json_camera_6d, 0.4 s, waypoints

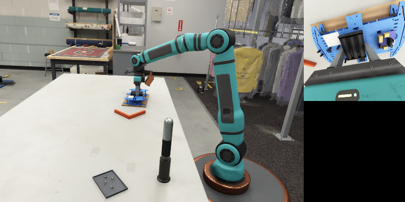R -96 -58 1535, -4 94 34, 7 -33 94, 60. Base. Camera 534, 5 -94 -34
{"arm": {"position": [-0.096, -0.058, 1.535], "rotation": [-0.997, -0.062, 0.048, 0.066, -0.334, 0.940], "gripper": 0.060}, "base": [0.000, 0.000, 0.000]}

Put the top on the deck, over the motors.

{"arm": {"position": [-0.100, -0.058, 1.535], "rotation": [-0.997, -0.055, 0.054, 0.070, -0.338, 0.939], "gripper": 0.050}, "base": [0.000, 0.000, 0.000]}
